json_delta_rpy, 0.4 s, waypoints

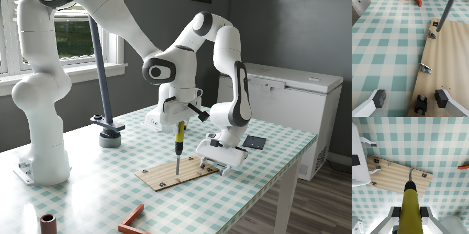R 440 -81 215, 0 1 -100, 0 -100 -1, 29. L 506 64 22, -1 -78 -63, -100 0 2, 78. Camera 1085 -1031 635, -55 78 -31, 81 59 5

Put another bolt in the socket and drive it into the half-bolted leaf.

{"right": {"position": {"x": -0.9, "y": 0.1, "z": 27.1}, "rotation": {"roll": 0.0, "pitch": 0.1, "yaw": 0.0}, "grip": 0.00}, "left": {"position": {"x": -2.0, "y": 0.4, "z": 2.1}, "rotation": {"roll": 0.3, "pitch": -1.0, "yaw": 0.0}}}
